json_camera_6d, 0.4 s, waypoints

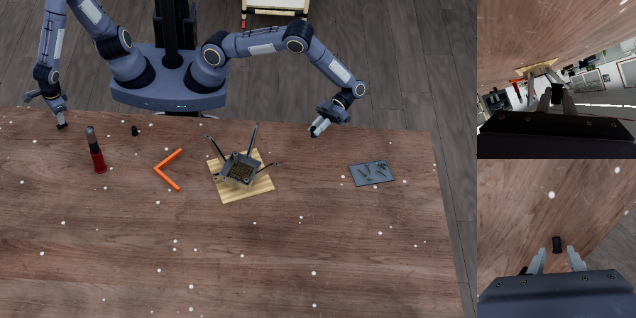R -677 -158 2077, -6 61 79, -60 -66 46, 42. L 274 -102 1999, -68 70 -20, 57 34 -75, 21. Base. Camera 1661, 2 -59 -81
{"right": {"position": [-0.677, -0.158, 2.077], "rotation": [-0.800, 0.441, -0.408, -0.597, -0.656, 0.461], "gripper": 0.042}, "left": {"position": [0.274, -0.102, 1.999], "rotation": [0.460, 0.624, 0.632, 0.569, 0.339, -0.749], "gripper": 0.021}, "base": [0.000, 0.000, 0.000]}

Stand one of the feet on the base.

{"right": {"position": [-0.677, -0.158, 2.077], "rotation": [-0.800, 0.440, -0.408, -0.597, -0.657, 0.461], "gripper": 0.042}, "left": {"position": [0.257, -0.105, 1.957], "rotation": [0.602, 0.757, 0.254, 0.378, 0.011, -0.926], "gripper": 0.000}, "base": [0.000, 0.000, 0.000]}
